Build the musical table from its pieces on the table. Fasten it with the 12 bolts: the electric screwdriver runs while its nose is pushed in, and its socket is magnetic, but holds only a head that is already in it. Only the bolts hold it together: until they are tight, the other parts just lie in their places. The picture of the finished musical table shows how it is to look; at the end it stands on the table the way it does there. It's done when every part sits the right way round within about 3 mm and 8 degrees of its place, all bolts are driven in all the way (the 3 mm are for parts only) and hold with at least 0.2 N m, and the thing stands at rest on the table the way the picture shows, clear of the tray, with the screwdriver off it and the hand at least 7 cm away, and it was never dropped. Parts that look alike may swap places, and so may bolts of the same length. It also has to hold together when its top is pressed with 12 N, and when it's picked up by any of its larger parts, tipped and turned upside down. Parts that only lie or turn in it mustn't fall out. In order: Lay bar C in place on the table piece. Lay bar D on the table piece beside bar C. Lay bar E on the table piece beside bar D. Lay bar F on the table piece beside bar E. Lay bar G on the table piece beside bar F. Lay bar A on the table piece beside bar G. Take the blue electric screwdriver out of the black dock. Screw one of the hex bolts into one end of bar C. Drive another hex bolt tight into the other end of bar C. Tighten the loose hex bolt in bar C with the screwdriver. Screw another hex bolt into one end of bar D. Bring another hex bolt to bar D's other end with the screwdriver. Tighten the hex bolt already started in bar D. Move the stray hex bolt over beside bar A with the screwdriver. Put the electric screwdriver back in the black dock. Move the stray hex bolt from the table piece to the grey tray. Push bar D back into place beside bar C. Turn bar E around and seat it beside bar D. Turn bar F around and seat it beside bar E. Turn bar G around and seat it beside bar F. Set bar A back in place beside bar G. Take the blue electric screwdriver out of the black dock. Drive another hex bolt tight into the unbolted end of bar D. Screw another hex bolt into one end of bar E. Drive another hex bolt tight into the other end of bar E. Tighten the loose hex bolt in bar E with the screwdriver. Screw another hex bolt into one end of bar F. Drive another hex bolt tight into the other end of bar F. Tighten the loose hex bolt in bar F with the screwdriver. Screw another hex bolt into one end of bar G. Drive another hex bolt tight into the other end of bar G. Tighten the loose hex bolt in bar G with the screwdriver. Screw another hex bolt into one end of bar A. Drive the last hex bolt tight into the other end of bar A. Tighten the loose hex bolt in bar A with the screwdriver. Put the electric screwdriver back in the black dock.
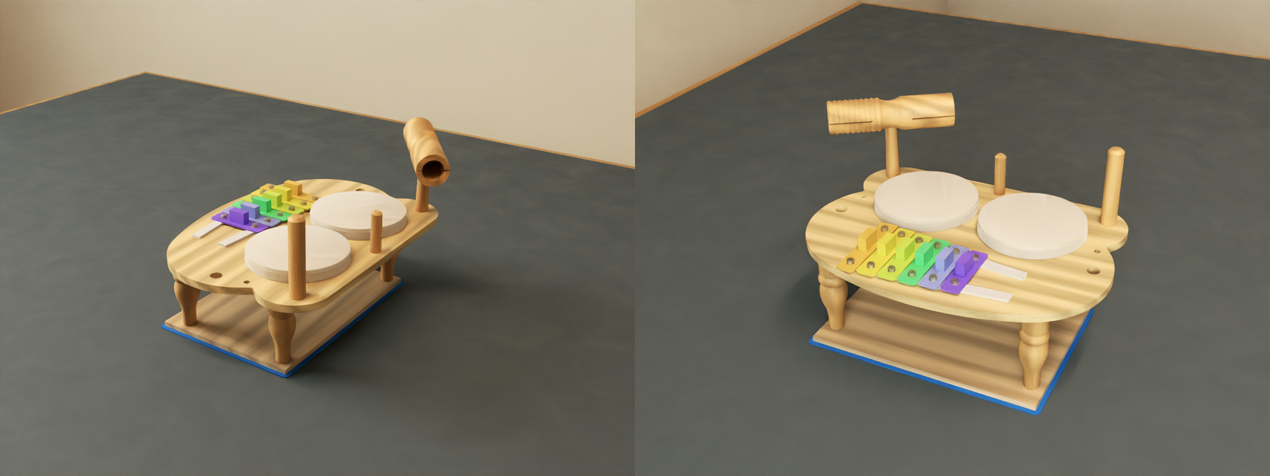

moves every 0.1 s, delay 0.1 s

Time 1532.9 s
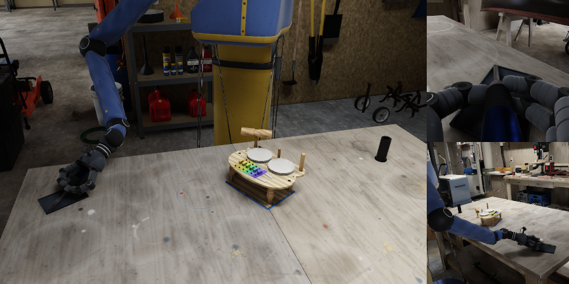C530 R369690495453535419414499550011t500481657i515514658m485513659e363603648

hold
hold
hold
hold
hold
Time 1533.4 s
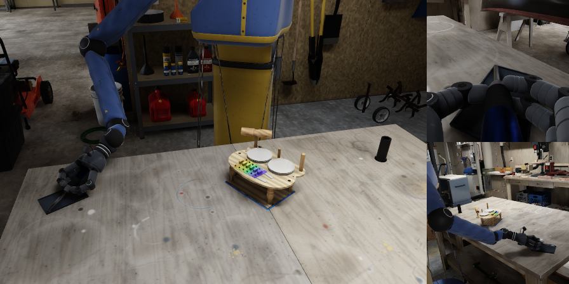C530 R369690495453535419414499550011t500481657i515515658m485513659e363603648

R499498499
R500498500
R500498501
R500497502
R501495508e495495503
